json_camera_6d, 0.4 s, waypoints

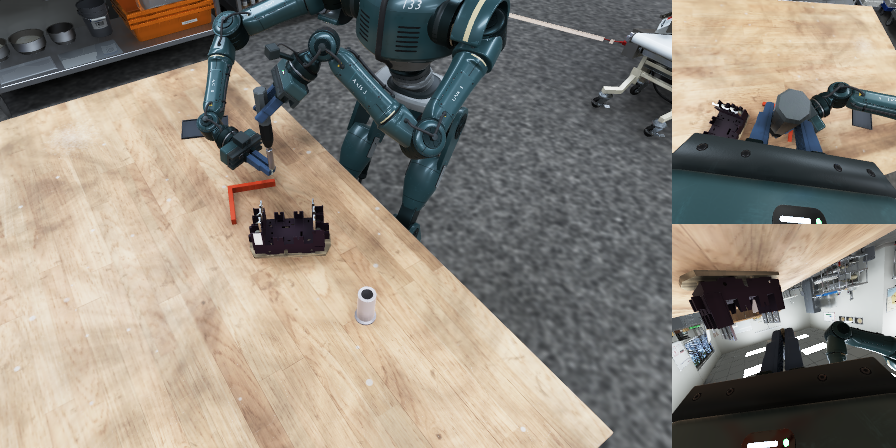R -172 -142 1171, 78 58 -24, 60 -60 53, 5. L -171 -254 1031, -71 58 41, -22 -73 65, 29. Base. Camera 1654, 0 -67 -75
{"right": {"position": [-0.172, -0.142, 1.171], "rotation": [-0.161, 0.558, 0.814, 0.603, -0.598, 0.529], "gripper": 0.005}, "left": {"position": [-0.171, -0.254, 1.031], "rotation": [-0.674, -0.369, -0.640, -0.217, -0.729, 0.649], "gripper": 0.029}, "base": [0.000, 0.000, 0.000]}

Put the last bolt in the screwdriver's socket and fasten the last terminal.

{"right": {"position": [-0.171, -0.143, 1.169], "rotation": [-0.160, 0.562, 0.811, 0.603, -0.595, 0.532], "gripper": 0.000}, "left": {"position": [-0.173, -0.252, 1.036], "rotation": [-0.667, -0.380, -0.641, -0.212, -0.727, 0.653], "gripper": 0.000}, "base": [0.000, 0.000, 0.000]}
